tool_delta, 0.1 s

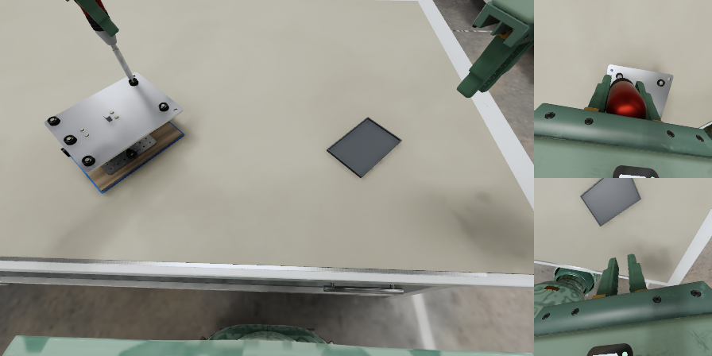R 271 213 267, 0 100 0, 92 0 40, 16. L -295 243 469, 20 96 20, 69 0 -72, 36. Base. Camera 448, 0 86 51, 100 0 0

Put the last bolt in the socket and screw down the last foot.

R500500500 L499500503500500500464 B500500500
